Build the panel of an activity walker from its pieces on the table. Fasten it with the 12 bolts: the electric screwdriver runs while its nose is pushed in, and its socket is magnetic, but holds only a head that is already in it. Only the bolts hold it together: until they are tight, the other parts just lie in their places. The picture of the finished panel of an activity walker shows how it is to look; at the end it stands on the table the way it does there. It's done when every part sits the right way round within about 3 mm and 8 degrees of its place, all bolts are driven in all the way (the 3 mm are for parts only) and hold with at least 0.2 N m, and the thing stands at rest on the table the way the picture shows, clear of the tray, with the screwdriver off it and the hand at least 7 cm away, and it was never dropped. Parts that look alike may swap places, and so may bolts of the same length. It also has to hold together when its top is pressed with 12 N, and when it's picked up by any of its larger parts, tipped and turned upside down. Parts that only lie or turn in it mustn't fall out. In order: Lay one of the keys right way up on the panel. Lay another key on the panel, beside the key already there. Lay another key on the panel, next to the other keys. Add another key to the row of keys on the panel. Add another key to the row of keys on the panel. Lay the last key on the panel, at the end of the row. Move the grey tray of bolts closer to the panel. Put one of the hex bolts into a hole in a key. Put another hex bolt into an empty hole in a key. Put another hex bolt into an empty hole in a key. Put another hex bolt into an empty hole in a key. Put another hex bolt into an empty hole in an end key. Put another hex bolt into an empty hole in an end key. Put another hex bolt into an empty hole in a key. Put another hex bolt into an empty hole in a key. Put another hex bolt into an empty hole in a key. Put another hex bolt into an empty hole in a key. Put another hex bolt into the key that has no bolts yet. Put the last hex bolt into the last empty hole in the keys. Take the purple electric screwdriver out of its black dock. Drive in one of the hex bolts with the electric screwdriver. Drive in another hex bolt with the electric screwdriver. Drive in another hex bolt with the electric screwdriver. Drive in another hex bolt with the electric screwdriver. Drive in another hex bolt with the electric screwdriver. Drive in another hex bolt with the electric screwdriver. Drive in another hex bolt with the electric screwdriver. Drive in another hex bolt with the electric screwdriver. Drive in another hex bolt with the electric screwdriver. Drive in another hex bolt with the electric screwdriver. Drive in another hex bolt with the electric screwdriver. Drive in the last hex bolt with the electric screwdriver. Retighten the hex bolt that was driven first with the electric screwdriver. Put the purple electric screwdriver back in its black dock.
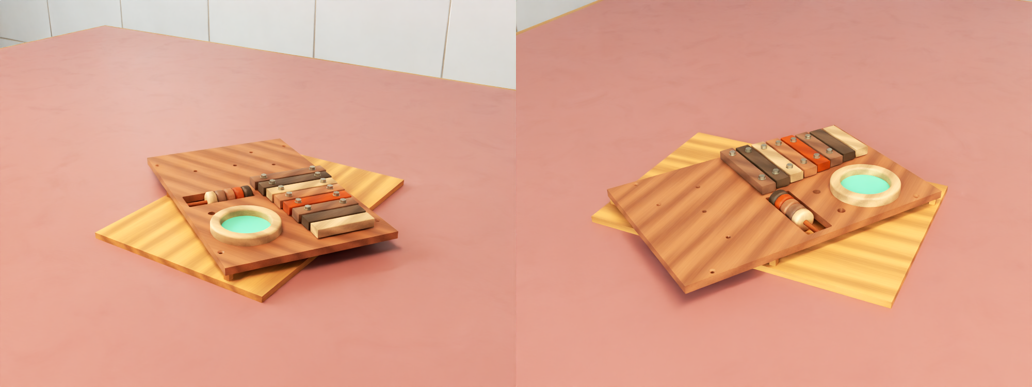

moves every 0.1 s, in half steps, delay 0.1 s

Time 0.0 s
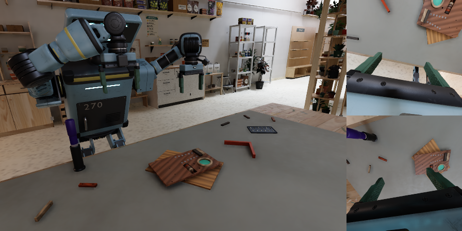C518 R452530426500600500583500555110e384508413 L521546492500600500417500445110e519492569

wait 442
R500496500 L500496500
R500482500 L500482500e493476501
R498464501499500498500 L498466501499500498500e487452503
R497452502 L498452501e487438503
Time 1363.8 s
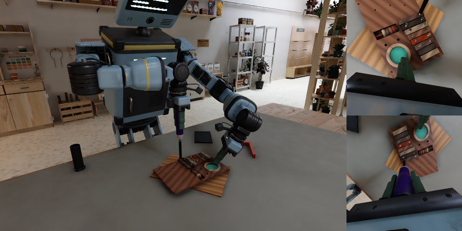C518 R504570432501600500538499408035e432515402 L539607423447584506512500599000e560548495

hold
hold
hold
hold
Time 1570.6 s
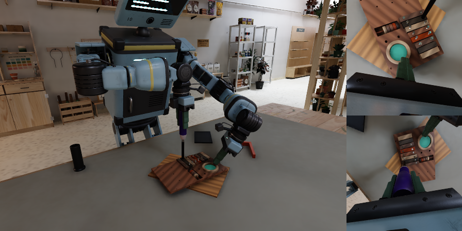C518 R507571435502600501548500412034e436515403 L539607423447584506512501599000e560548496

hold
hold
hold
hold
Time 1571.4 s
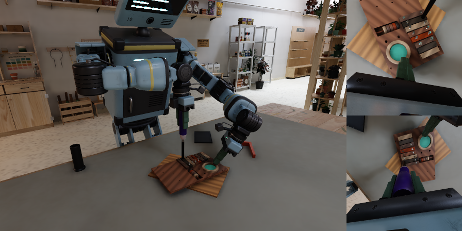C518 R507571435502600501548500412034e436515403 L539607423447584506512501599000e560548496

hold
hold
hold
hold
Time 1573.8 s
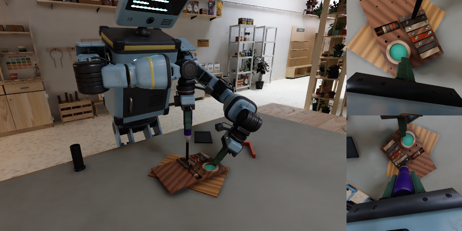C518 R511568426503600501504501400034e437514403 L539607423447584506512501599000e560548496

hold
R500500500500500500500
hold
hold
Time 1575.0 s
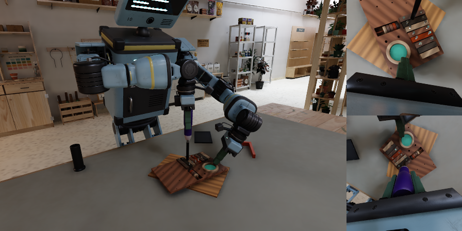C518 R512568426503600501503501400034e437514403 L539607423447584506512501599000e560548496

hold
hold
hold
hold
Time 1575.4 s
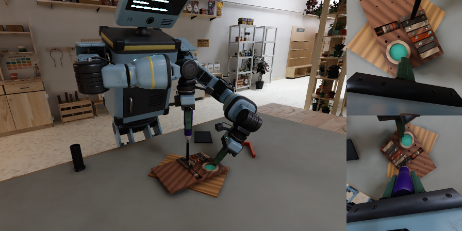C518 R512568426503600501503501400034e437514403 L539607423447584506512501599000e560548496

hold
hold
hold
hold
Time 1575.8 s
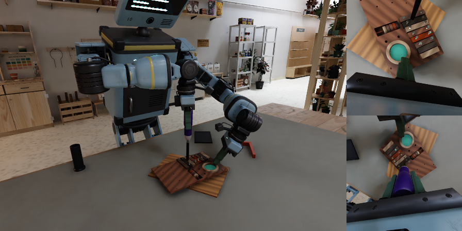C518 R512568426503600501503501400034e437514403 L539607423447584506512501599000e560548496

hold
hold
hold
hold
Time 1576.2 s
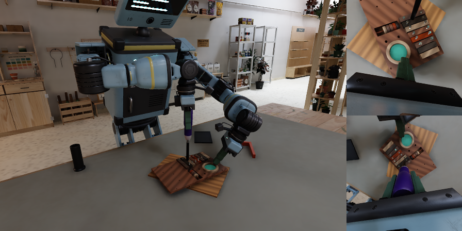C518 R512568426503600501503501400034e437514403 L539607423447584506512501599000e560548496

hold
hold
hold
hold
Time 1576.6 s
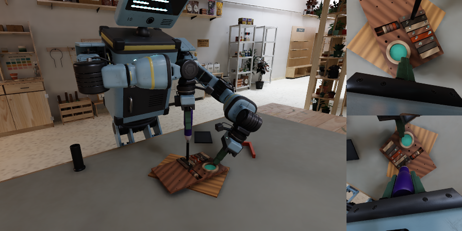C518 R512568426503600501503501400034e437514403 L539607423447584506512501599000e560548496

hold
hold
hold
hold
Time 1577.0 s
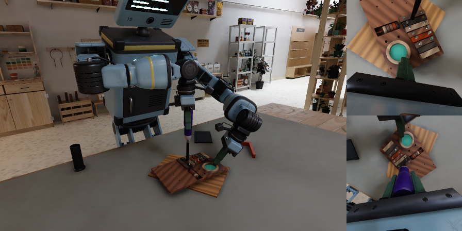C518 R512568426503600501503501400034e437514403 L539607423447584506512501599000e560548496

hold
hold
hold
hold
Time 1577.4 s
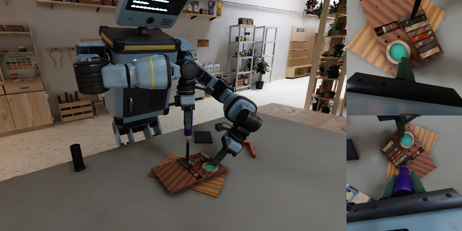C518 R512568426503600501503501400034e437514403 L539607423447584506512501599000e560548496

hold
hold
hold
hold
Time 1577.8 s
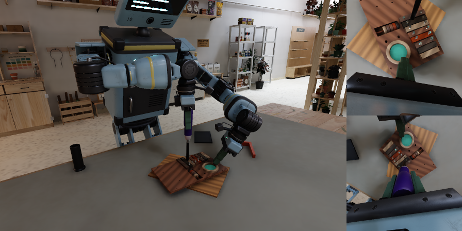C518 R512568426503600501503501400034e437514403 L539607423447584506512501599000e560548496

hold
hold
hold
hold
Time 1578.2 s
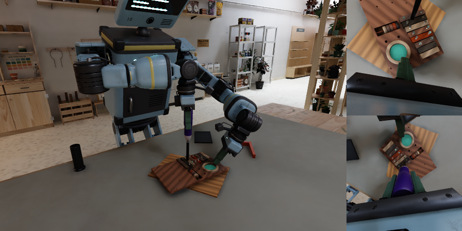C518 R512568426503600501503501400034e437514403 L539607423447584506512501599000e560548496

hold
hold
hold
hold
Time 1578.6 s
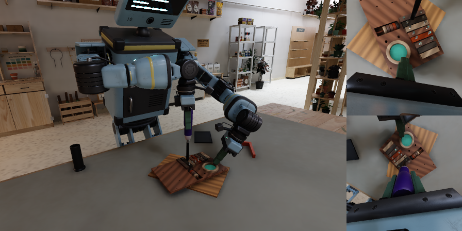C518 R512568426503600501503501400034e437514403 L539607423447584506512501599000e560548496

hold
hold
hold
hold
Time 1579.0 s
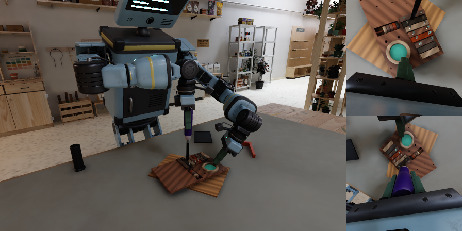C518 R512568426503600501503501400034e437514403 L539607423447584506512501599000e560548496

hold
R502498496
R505498493
R507500489
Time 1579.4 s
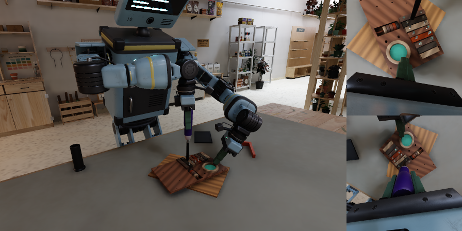C518 R512568426503600501503501400034e437514403 L539607423447584506512501599000e560548496

R510502487
R508502488
R504502492
R502502496
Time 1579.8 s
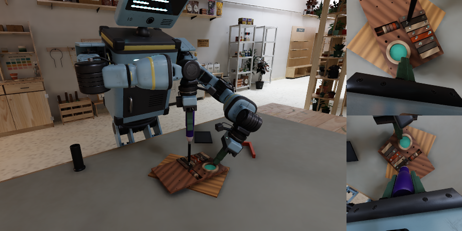C518 R513568424503600501503501400034e437514403 L539607423447584506512501599000e560548496

R503504498
hold
R502502499
hold
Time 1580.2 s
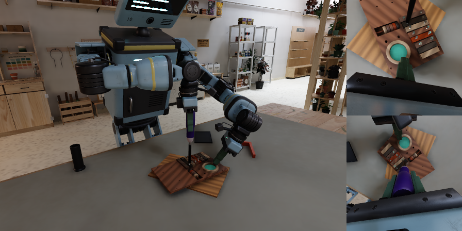C518 R514569423503600501503501400034e438515403 L539607423447584506512501599000e560548496

hold
hold
hold
hold
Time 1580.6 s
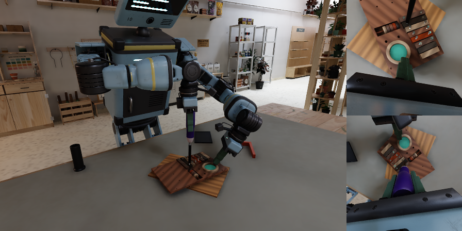C518 R514569423503600501503501400034e438515403 L539607423447584506512501599000e560548496

hold
hold
hold
hold
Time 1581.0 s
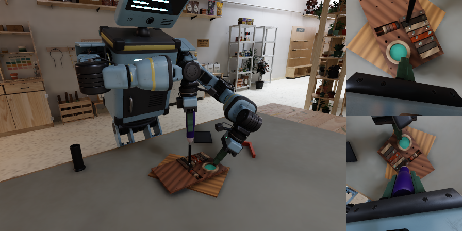C518 R514569423503600501503501400034e438515403 L539607423447584506512501599000e560548496

hold
hold
hold
hold
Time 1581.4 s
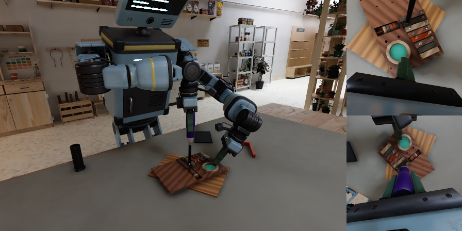C518 R514569423503600501503501400034e438515403 L539607423447584506512501599000e560548496

hold
hold
hold
hold
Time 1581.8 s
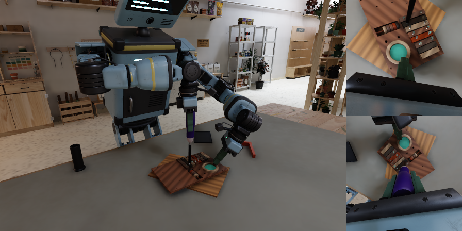C518 R514569423503600501503501400034e438515403 L539607423447584506512501599000e560548496

hold
hold
hold
hold
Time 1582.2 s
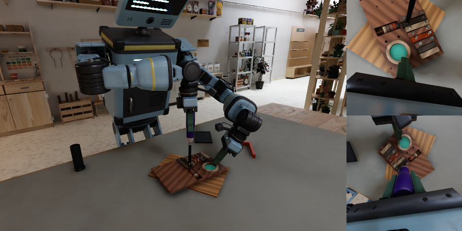C518 R514569423503600501503501400034e438515403 L539607423447584506512501599000e560548496

hold
hold
hold
hold
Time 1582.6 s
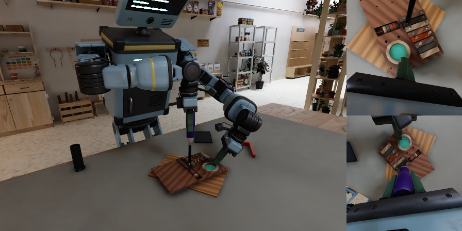C518 R514569423503600501503501400034e438515403 L539607423447584506512501599000e560548496

hold
hold
hold
hold
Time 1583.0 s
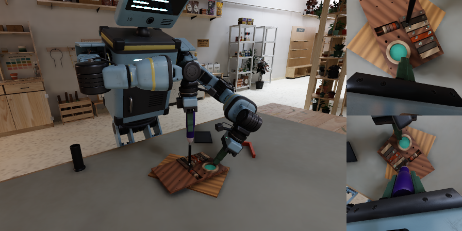C518 R514569423503600501503501400034e438515403 L539607423447584506512501599000e560548496

hold
hold
hold
hold
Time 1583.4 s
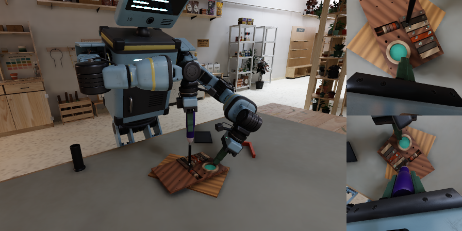C518 R514569423503600501503501400034e438515403 L539607423447584506512501599000e560548496

hold
hold
hold
R502500499500496500500
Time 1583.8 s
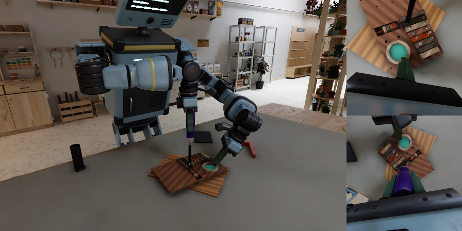C518 R514569423503600501503501400034e438515403 L539607423447584506512501599000e560548496

R500502500500484500500
R499502498500482500500
R500502497500502500500
R500502497500522500500
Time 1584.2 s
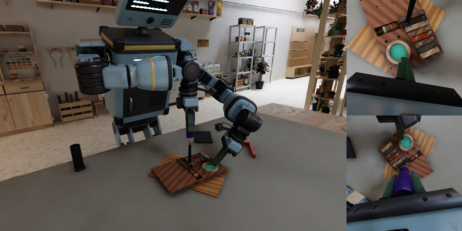C518 R513569423503600501511500401034e437515403 L539607423447584506512501599000e560548496

R502500499500530500500
R502498499500528500500
R502498499500516500500
hold
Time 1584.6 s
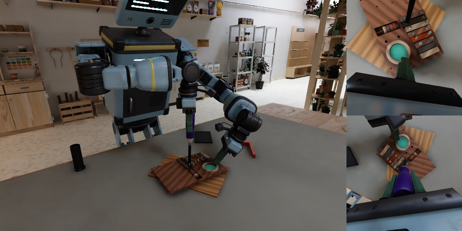C518 R513570423503600500492501400034e437515403 L539607423447584506512501599000e560548496

hold
hold
hold
hold
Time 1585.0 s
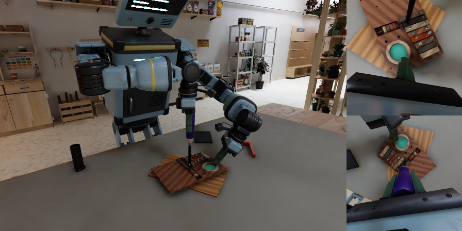C518 R513570423503600500490501400034e437515403 L539607423447584506512501599000e560548496

hold
hold
hold
hold
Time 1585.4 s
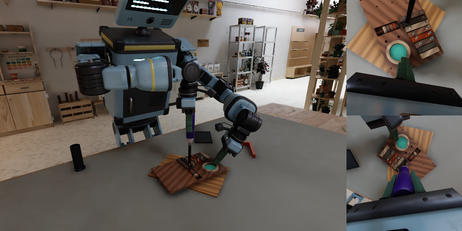C518 R513570423503600500490501400034e437515403 L539607423447584506512501599000e560548496

hold
hold
hold
hold
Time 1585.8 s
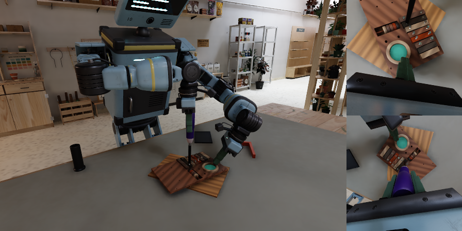C518 R513570423503600500490500400034e437515403 L539607423447584506512501599000e560548496

hold
hold
hold
hold
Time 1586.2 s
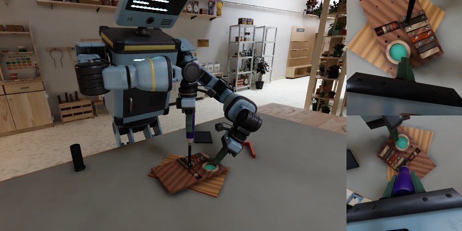C518 R513570423503600500490500400034e437515403 L539607423447584506512501599000e560548496

hold
hold
hold
hold
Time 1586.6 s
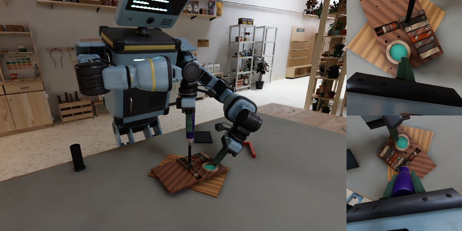C518 R513570423503600500490500400034e437515403 L539607423447584506512501599000e560548496

hold
hold
hold
hold
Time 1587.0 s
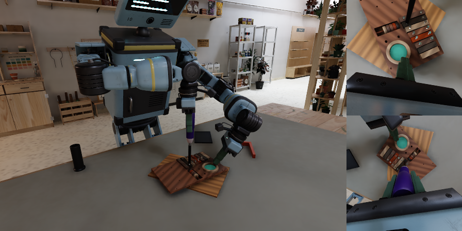C518 R513570423503600500490500400034e437515403 L539607423447584506512501599000e560548496

hold
hold
hold
hold
